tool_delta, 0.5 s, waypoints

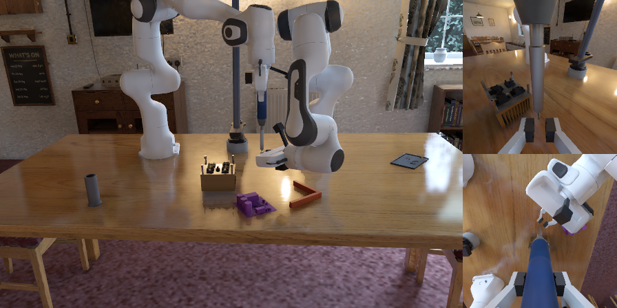R 92 254 1278, 0 100 1, -11 1 -99, 32. L 108 453 1266, -69 14 71, 72 1 69, 13. Camera 585, -1 34 94, 100 4 0

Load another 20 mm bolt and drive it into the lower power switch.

R388467498500500500468 L469572362492471556496
